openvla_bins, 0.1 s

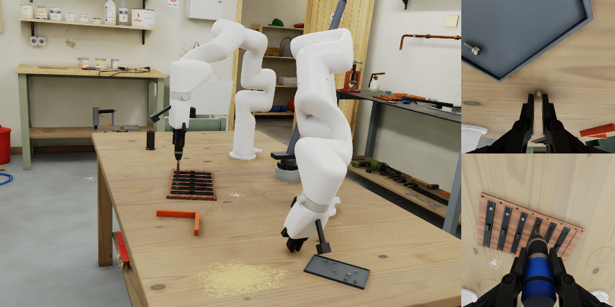R -191 -53 1593, -8 96 28, -41 -29 87, 31. L 175 239 1167, -23 78 58, -90 5 -43, 11. Camera 560, 7 -96 -27

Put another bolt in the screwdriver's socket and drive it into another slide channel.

128 128 128 128 128 128 0 127 128 130 110 129 119 32
